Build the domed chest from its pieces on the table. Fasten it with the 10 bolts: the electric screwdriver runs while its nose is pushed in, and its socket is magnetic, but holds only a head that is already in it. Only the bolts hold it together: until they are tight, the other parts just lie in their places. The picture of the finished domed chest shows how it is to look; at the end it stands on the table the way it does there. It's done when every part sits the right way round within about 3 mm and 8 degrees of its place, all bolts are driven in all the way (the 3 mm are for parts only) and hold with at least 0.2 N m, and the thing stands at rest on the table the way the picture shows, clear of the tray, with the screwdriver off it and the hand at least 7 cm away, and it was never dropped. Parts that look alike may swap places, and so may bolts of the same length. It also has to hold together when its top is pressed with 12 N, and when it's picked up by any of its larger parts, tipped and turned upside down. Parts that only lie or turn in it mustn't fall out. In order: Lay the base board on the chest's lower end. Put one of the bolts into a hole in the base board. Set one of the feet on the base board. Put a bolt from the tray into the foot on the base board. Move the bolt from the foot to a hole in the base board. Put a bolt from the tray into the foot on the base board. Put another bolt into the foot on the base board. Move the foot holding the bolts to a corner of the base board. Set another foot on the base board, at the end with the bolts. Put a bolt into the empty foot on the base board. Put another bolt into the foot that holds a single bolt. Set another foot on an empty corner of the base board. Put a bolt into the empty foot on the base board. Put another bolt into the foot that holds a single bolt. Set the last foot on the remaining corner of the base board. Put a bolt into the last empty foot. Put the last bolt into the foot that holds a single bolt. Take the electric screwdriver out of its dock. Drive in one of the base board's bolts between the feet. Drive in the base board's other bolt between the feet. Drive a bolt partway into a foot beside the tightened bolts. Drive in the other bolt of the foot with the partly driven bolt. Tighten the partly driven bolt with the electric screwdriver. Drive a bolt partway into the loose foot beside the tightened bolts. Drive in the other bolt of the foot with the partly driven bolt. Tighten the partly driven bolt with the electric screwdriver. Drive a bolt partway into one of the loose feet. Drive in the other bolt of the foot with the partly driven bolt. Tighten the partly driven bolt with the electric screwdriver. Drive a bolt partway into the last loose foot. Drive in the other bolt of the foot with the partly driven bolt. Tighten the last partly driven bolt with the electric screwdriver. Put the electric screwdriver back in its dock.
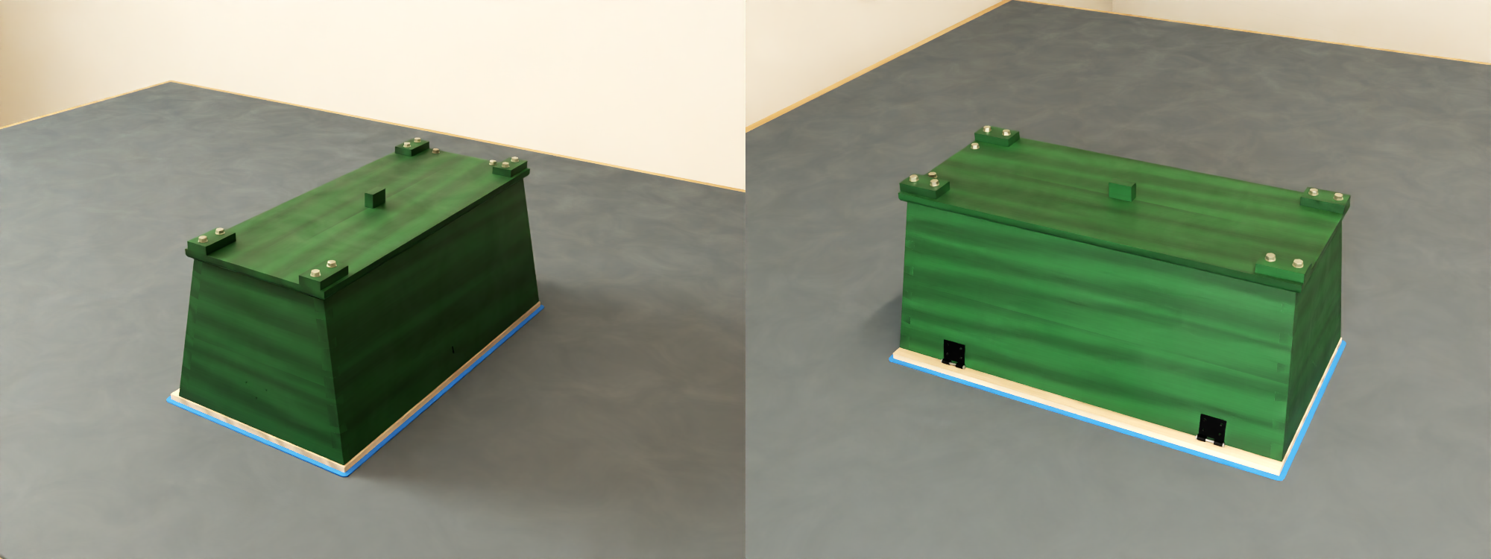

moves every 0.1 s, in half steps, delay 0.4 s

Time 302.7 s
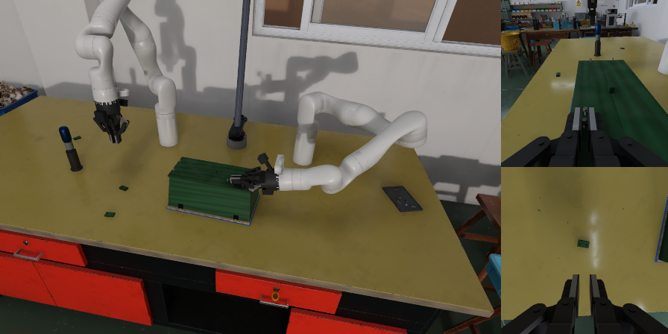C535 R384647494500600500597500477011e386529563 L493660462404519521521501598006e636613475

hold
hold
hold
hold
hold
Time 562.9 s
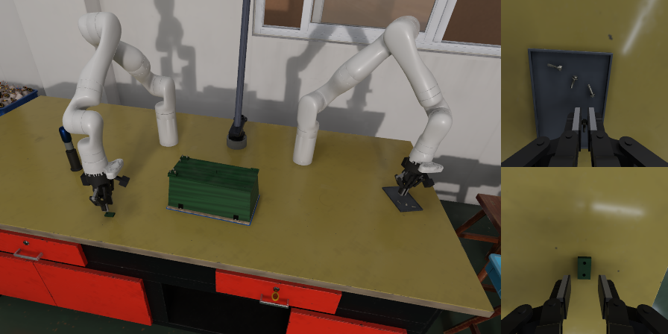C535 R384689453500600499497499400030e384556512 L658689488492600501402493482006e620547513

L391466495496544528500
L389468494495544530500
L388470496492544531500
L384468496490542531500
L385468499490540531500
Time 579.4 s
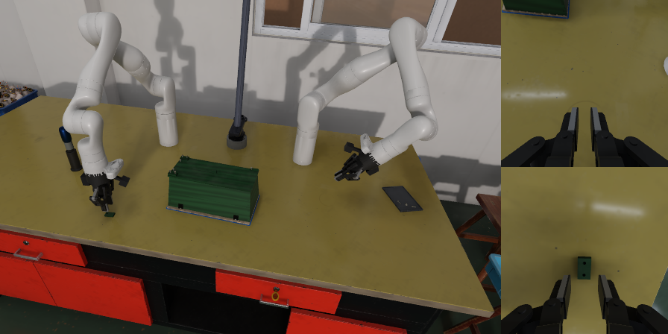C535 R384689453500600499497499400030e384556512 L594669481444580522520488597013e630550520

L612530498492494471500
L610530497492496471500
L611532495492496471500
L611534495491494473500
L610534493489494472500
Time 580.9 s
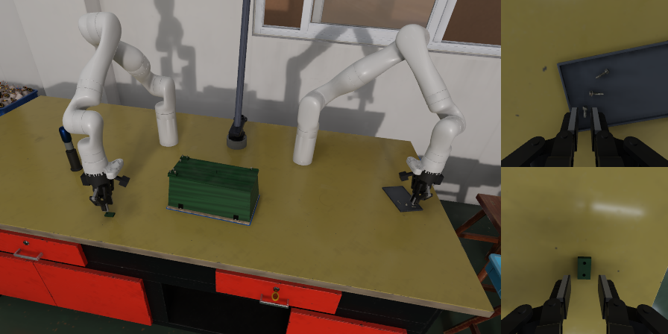C535 R384689453500600499497499400030e384556512 L667693478499600501503499600013e637555523

hold
hold
hold
hold
hold
hold
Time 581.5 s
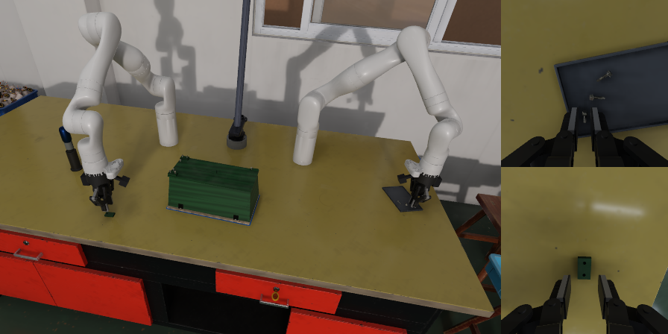C535 R384689453500600499497499400030e384556512 L667695478500600500503500600013e638556523

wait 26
L500500500500500500495
hold
hold
hold
L502500501
L502502501
L502504501
L499508502
L499508502
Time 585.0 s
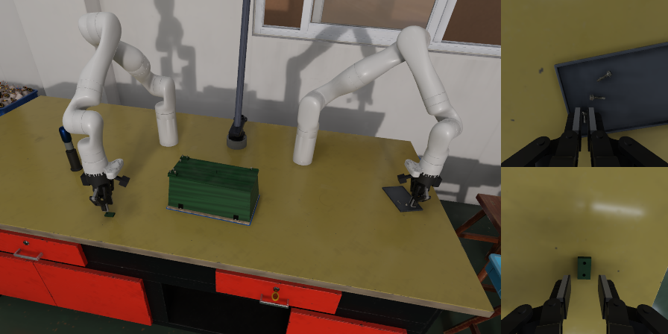C535 R384689453500600499497499400030e384556512 L667695478500600500503500600006e638556523

hold
L502504501
L505502504
L508502507
L509500510500498500497e498498499
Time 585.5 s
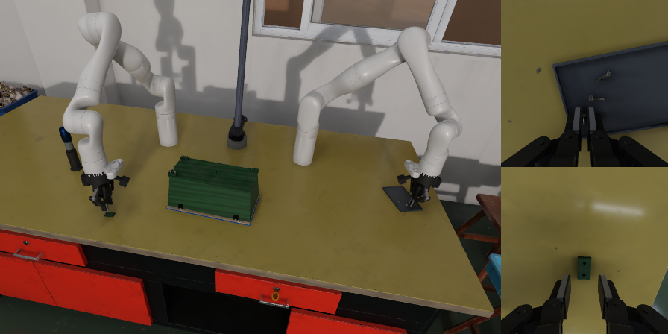C535 R384689453500600499497499400030e384556512 L667696479499600500503500600006e638556522

L507500509
L504498506
L503494503
L500498500502500501507
L501492498500500500513
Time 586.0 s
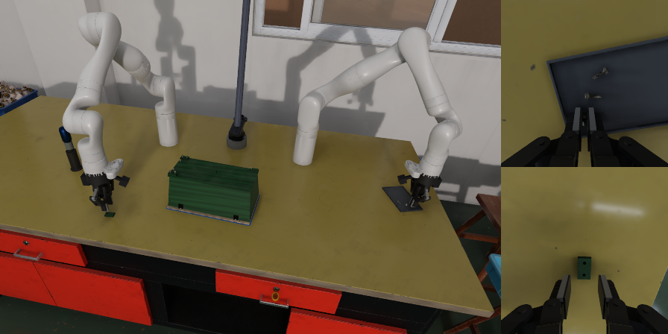C535 R384689453500600499497499400030e384556512 L669697480499600500503500600006e639557523

L494492498
L491496501
hold
hold
hold
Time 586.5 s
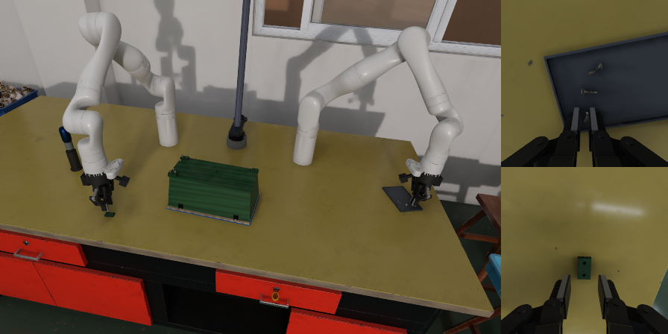C535 R384689453500600499497499400030e384556512 L669695481499600500502500600014e638556523

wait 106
L500500500500506500500
L501500503500516500500
L502500507500524500500
L501498509500532500500
L499498508500532500500
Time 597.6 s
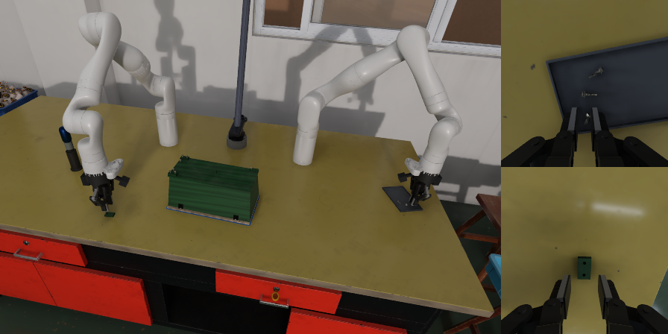C535 R384689453500600499497499400030e384556512 L668695481499600500502500600013e637555523

L500500504500526500500
L500500504500516500500
hold
L500500500
hold
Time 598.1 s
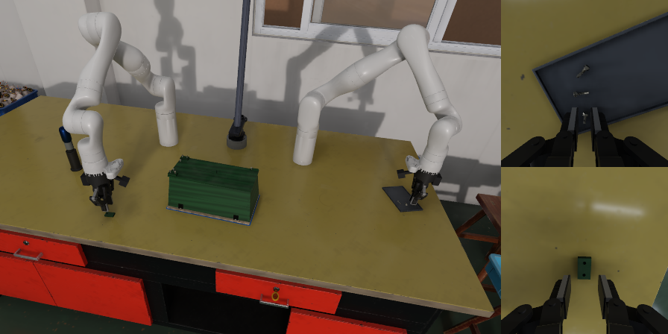C535 R384689453500600499497499400030e384556512 L668695482500600500524500597013e639555526

hold
hold
hold
hold
hold
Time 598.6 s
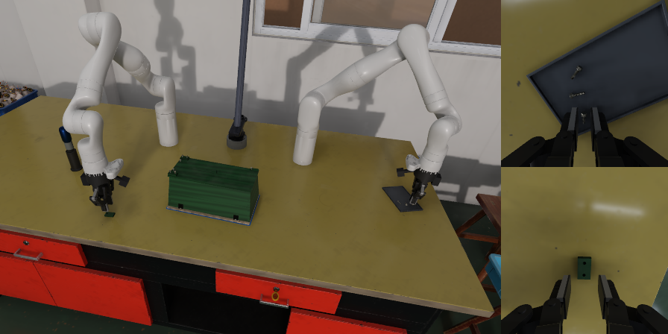C535 R384689453500600499497499400030e384556512 L669695483500600500531500595013e640556527

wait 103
L500504500
L498508499
L498510499
L498510499500502500500
L500508500
L498508499
L500506500
hold
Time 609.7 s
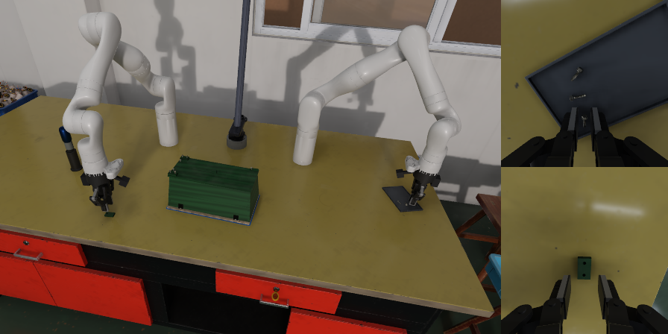C535 R384689453500600499497499400030e384556512 L668696483500600500531500595013e640556527

L500502500
L500502500500500500487
hold
hold
hold
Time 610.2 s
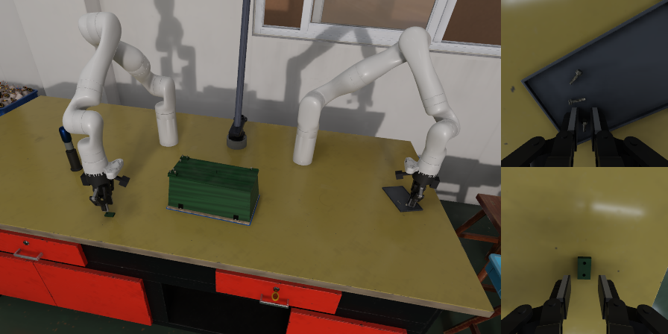C535 R384689453500600499497499400030e384556512 L668698483500600500532500595013e641557526

hold
hold
hold
hold
hold
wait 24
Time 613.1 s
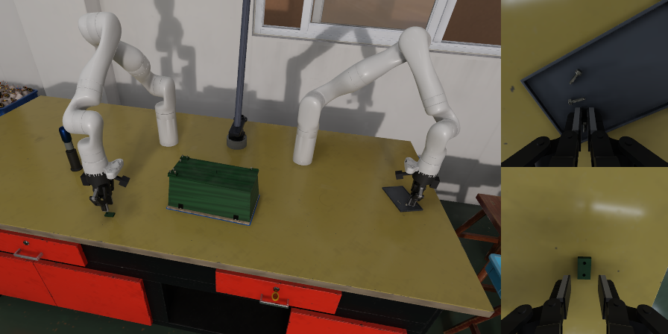C535 R384689453500600499497499400030e384556512 L668698483500600500532500595006e641557526

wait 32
L500498500
L498484499
L491466501501500503500
L463452501503500508500
L428454503507500515500
L404456500507500520500
L396458499507500522500
L389462498509500523500
L390464497509500523500
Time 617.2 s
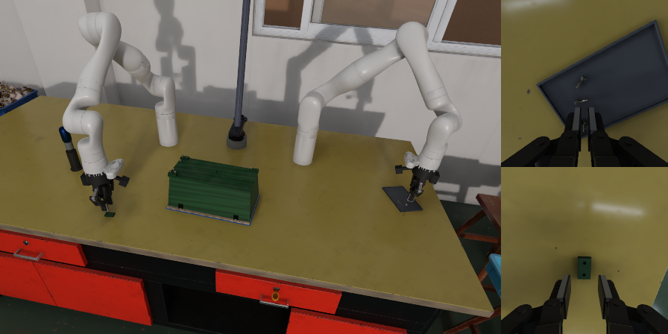C535 R384689453500600499497499400030e384556512 L660689483494600502532500595006e637552529

L387466498508500524500
L387468500508500524500
L387470500508500524500
L389470498510500525500
L391470499508500524500
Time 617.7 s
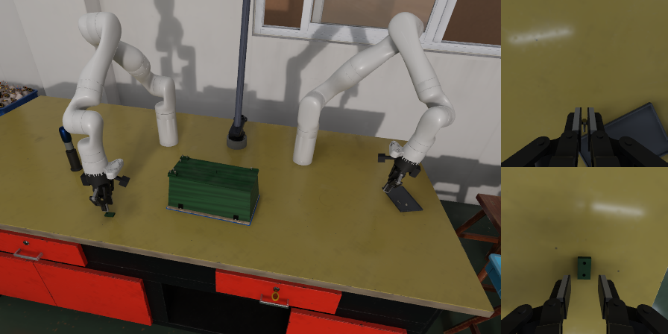C535 R384689453500600499497499400030e384556512 L635680483478597508532500595006e631548529

L386470497508500524500
L387470500508500524500
L391470499508500524500
L391472499508500524500
L390474497508498524500
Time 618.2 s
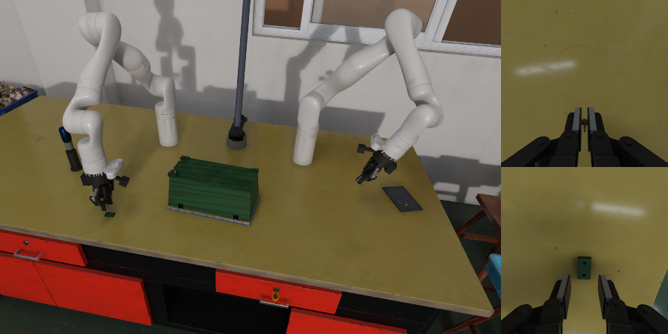C535 R384689453500600499497499400030e384556512 L606672482458590515532499595006e627546527

L388472496510500525500
L387472500510500525500
L386474501508500524500
L387478504506498524500
L388480502508498524500e502520462
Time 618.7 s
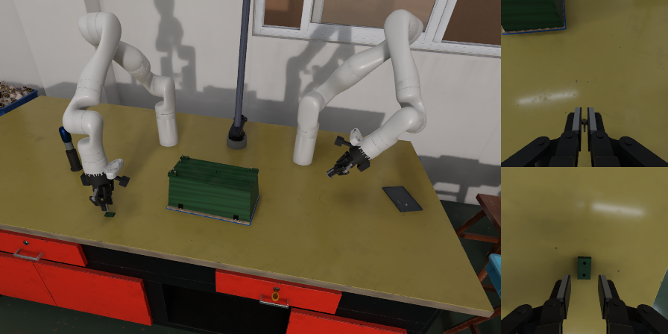C535 R384689453500600499497499400030e384556512 L577664482441578521532499595006e626546523

L389480500508498524500
L387480498508500524500
L385480499508498524500
L385480499508498524500
L390482501506498524500
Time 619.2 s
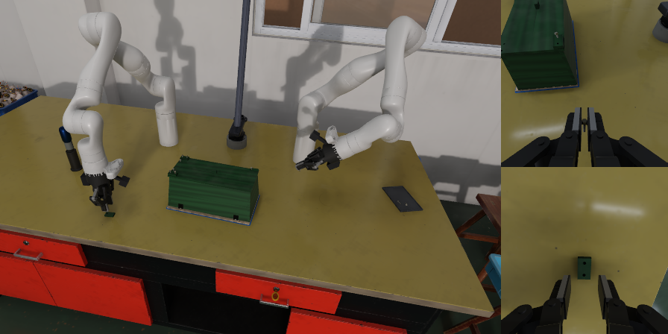C535 R384689453500600499497499400030e384556512 L545657482425560527532499595006e626551512

L414494501505498519500
L440506501504498512500
L467516498502498507500
L483518500
L496516500
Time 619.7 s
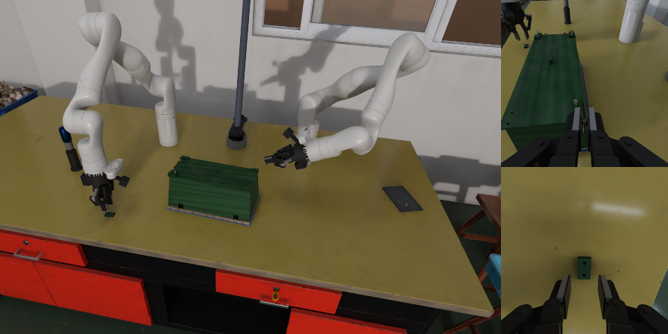C535 R384689453500600499497499400030e384556512 L519652482415544530533498594006e626560500

L500512500
hold
hold
hold
hold
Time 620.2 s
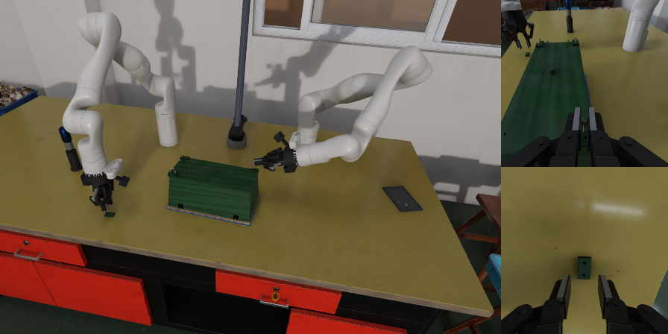C535 R384689453500600499497499400030e384556512 L512655482413540530532499595006e627568492

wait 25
L500504500
L502508501
L501510503
L499508502
L500508500
L501508498
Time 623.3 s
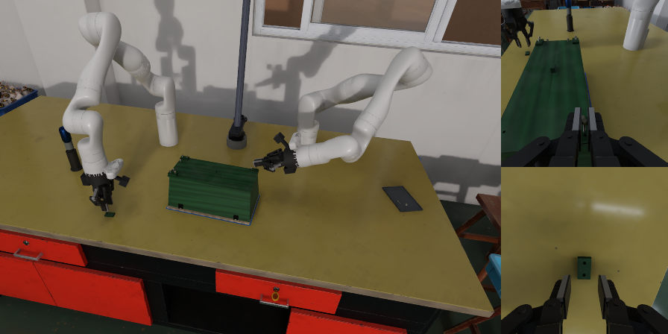C535 R384689453500600499497499400030e384556512 L512656482413540530532499595006e627568492

L501506498
L501504498
hold
L500502500
L497502501
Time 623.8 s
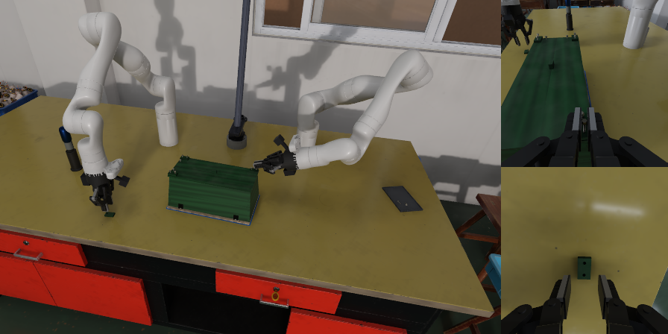C535 R384689453500600499497499400030e384556512 L512658482413540530532499595006e628570490

L497502503
L499502504505500504500
L502502501510500512500
L504504495513498518500
L507504494511500517500e526556482
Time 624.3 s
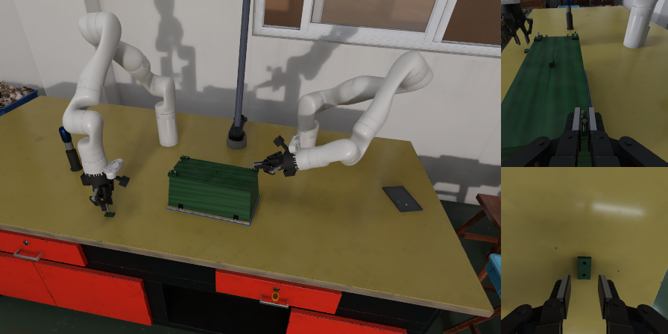C535 R384689453500600499497499400030e384556512 L512659482413540530532499595006e628571490

L506504496507500515500
L503504497504500512500
L501504498503500510500
L501502498502500507500
hold
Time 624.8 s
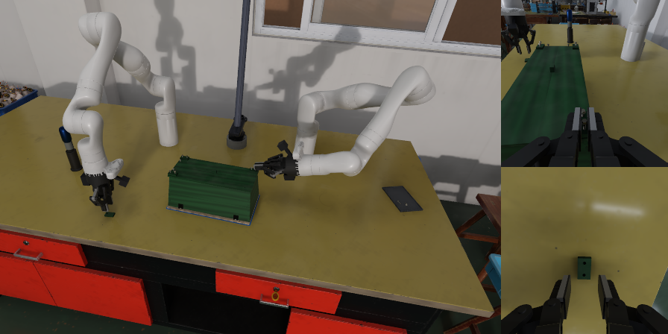C535 R384689453500600499497499400030e384556512 L513660481409526532532495595006e634583486

L502502501
hold
hold
hold
hold
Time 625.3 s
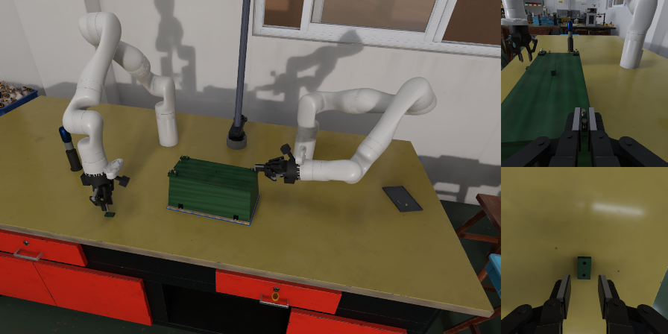C535 R384689453500600499497499400030e384556512 L514660481408521533532495595006e636589485

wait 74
L500500500502500501514
L500500500502500501505
L498500499500500500500
hold
L500500500
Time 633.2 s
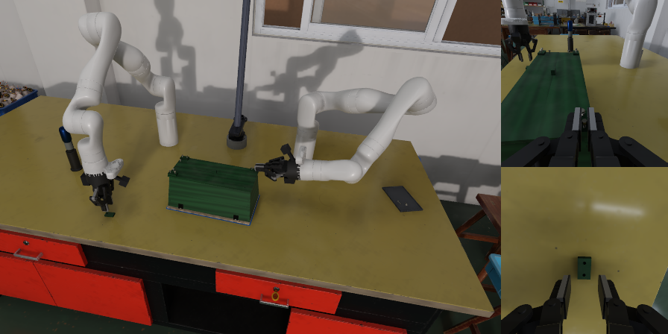C535 R384689453500600499497499400030e384556512 L514660481408521533532495595006e636589485

hold
hold
R500510500500502500500
R498524499
R499534502500504500500
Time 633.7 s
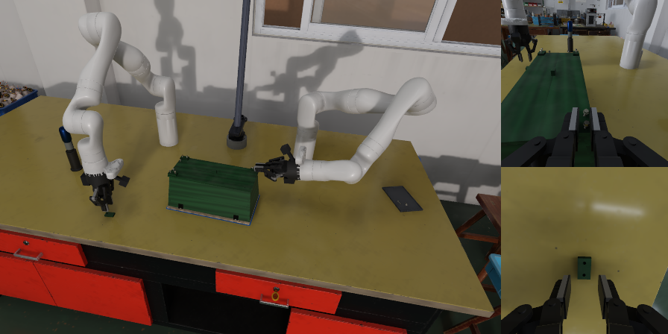C535 R384689453500600499497499400030e384556512 L514660481408521533532495594011e636589484

R498532499
R500524500
R500520500
R500512500
R498508499
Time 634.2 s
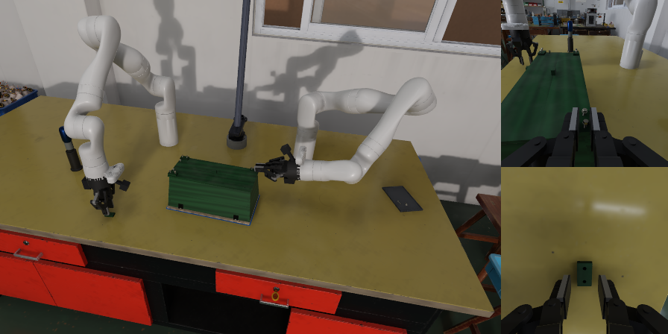C535 R383694453500600499494499400030e384559510 L514660481408521533532495594011e636589485

hold
hold
R500500500500500500470
hold
hold
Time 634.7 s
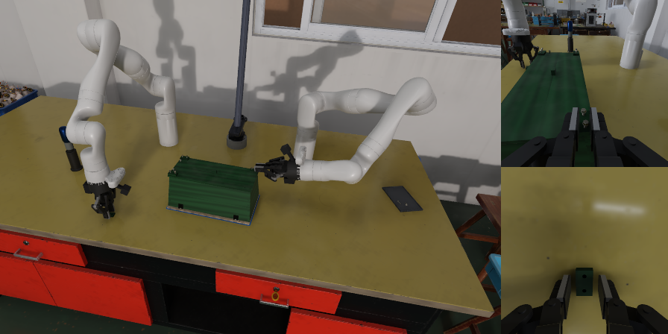C535 R383697453500600499494499400030e384560508 L514660481408521533532495594011e636589485

hold
hold
hold
hold
hold
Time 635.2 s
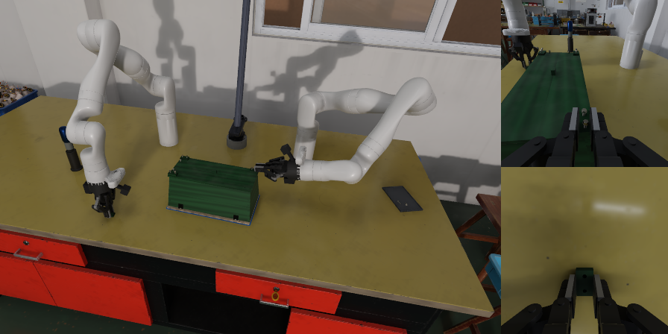C535 R383698453500600499494499400017e384560508 L514660481408521533532495594011e636589485

hold
hold
hold
hold
hold
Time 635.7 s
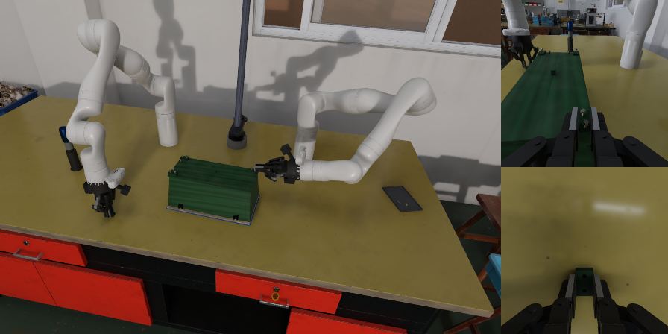C535 R383698453500600499494499400017e384560508 L514660481408521533532495594011e636589484

hold
hold
hold
hold
hold
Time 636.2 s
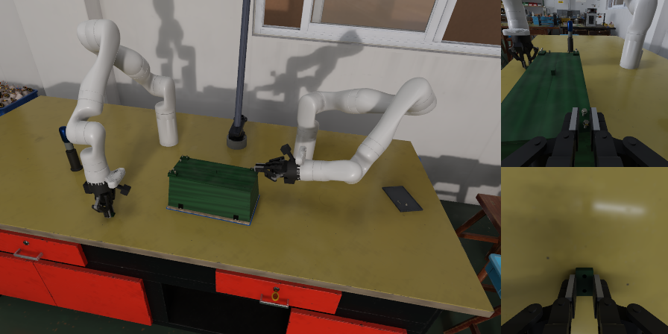C535 R383698453500600499494499400017e384560508 L514660481408521533532495594011e636589485

hold
hold
hold
hold
hold
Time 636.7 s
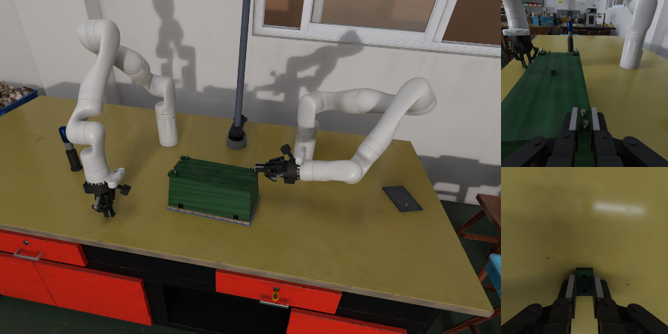C535 R383698453500600499494499400017e384560508 L514660481408521533532495594011e636589485

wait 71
R502494501 L500494500
R502476501501502498500 L503476497504500500500
R510456502500502494500 L498458493514496497533
R526438506499506480500 L482450487533488491500
R547430512500510466500 L461450485551484490500
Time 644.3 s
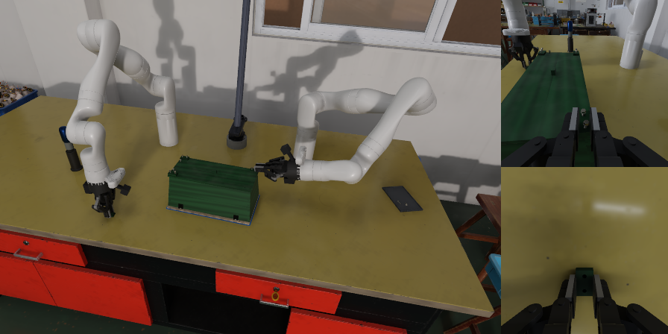C535 R383698453500600499494499400017e384560508 L514660481408521533532495594011e636589485

R562422517500514455500 L449454483560482489500
R571420521502516449500e428486554 L447460482563482488500
R573420522502518445500 L445462481563484488500
R574422520502518443500 L445464481562484489500
R574422520501518442500 L445466481564484490500
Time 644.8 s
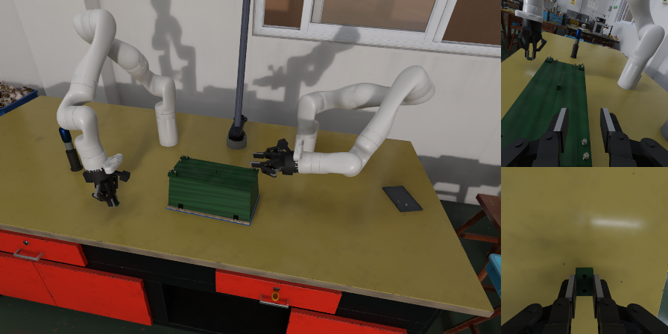C535 R390684455516599498489500401017e379555515 L509650478406517530523467592044e632581486

R578422521502518443500 L447470482564484490500
R578424521503518441500 L448472480561486491500
R582424521504516439500 L449472483560488493500
R582424521504516439500e425536529 L449474483560488493500
R585424519505514438500 L451476483560488493500
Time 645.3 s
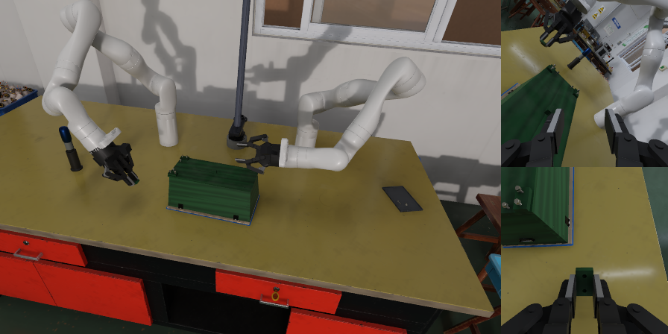C535 R409663461558581493475510404017e363552528 L494640473404511525506420560044e619573481

R581426518503512435500 L451476483562490494500
R576428519503508435500 L451478483562492496500
R573432517504506439500 L451480483560492495500
R569444516503504448500 L450482485555492495500
R561464508501502464500 L447484493544494497500
